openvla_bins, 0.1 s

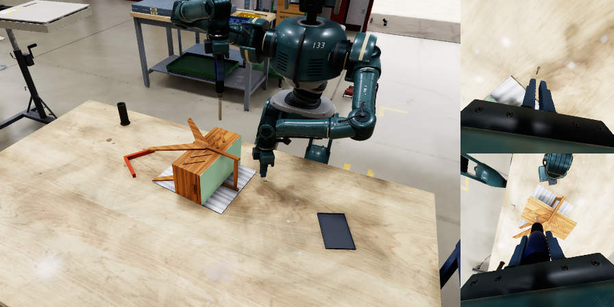R -36 -262 1061, 0 79 61, 18 60 -78, 35. L 126 74 1234, -1 79 61, 11 61 -79, 8. Base. Camera 860, 1 -79 -61

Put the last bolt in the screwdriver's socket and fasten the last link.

128 128 128 128 128 128 3 128 128 128 128 128 128 21 128 128 128
